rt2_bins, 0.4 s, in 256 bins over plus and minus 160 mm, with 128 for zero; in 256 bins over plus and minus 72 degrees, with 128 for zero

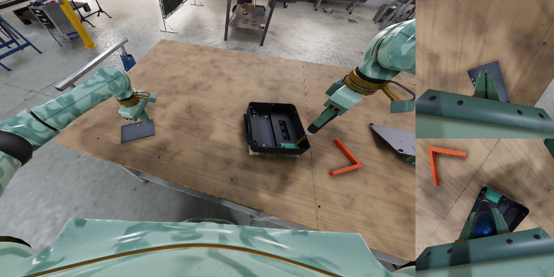R 456 -341 202, 0 0 -100, -62 78 0, 35. L 535 286 65, 7 -8 -99, -97 22 -9, 2. Base. Head 3 58. Camera 161 4 534, 53 2 -85, 5 -100 0

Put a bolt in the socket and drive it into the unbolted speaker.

0 128 128 128 128 128 128 196 115 80 132 129 111 65 255 128 128 128 128 128
